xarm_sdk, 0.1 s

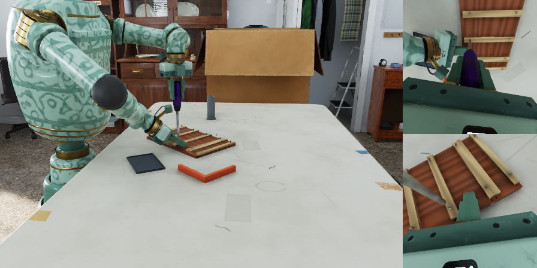R 445 -11 25, 69 41 -60, 51 -86 0, 0. L 421 21 199, 0 0 -100, 81 58 0, 27. Base. Camera 684 -1241 458, -13 94 -30, 99 13 -1
right.set_servo_cartesian([444.8, -11.1, 24.5, -179.9, -52.9, 30.5])
right.set_gripper_position(0)
left.set_servo_cartesian([421.0, 21.1, 199.4, 179.9, 0.0, 125.6])
left.set_gripper_position(212)
base.move(0.0, 0.0, 0.0)

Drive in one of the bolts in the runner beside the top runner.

right.set_servo_cartesian([444.2, -12.5, 17.3, -179.9, -51.8, 30.3])
left.set_servo_cartesian([421.5, 22.2, 190.3, 180.0, 0.0, 125.6])
left.set_gripper_position(0)
base.move(0.0, -0.1, 0.0)
